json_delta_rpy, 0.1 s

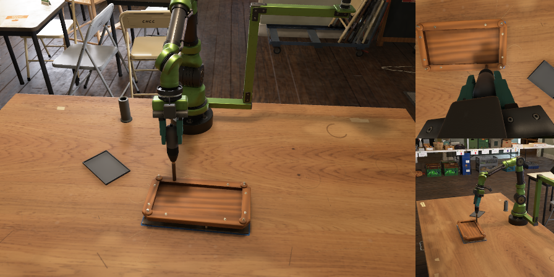R 372 -20 204, 24 2 -97, 10 -99 0, 34. Camera 1166 121 830, -79 -4 -61, -6 100 1

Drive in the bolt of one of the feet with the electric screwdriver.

{"arm": {"position": {"x": 0.8, "y": 0.0, "z": 3.5}, "grip": 0.26}}
